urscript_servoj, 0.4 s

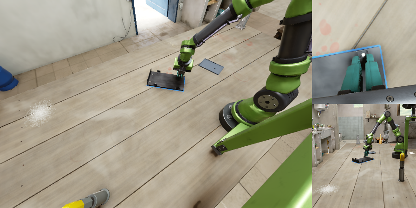R joints -1 25 19 121 -54 41 -92, 383 59 42, 21 -21 -95, -71 -71 0, 12. Camera 37 463 531, 43 -28 -85, -55 -84 0
servoj([-0.0106, 0.4405, 0.3363, 2.1079, -0.9479, 0.7082, -1.5999])
rq_move(222)

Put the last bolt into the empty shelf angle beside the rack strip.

servoj([-0.0073, 0.4096, 0.3140, 2.0553, -0.8748, 0.8504, -1.5268])
rq_move(209)
